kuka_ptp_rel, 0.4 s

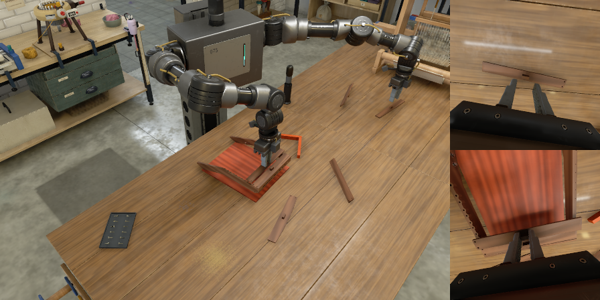R joints 101 5 -110 101 -69 7 165, 476 -42 101, 0 0 -100, -33 94 0, 17. L joints 94 62 -132 32 -68 34 73, 416 778 67, 0 0 -100, -13 99 0, 34. Torso joints 679. Base. Camera 1226 -648 1008, -65 37 -66, 51 86 -3

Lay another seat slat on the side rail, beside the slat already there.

R: PTP_REL {A1 -0.78, A2 0.03, A3 -0.41, A4 -0.35, A5 0.30, A6 -0.72, A7 -0.39}
R: GRIP(0.0)
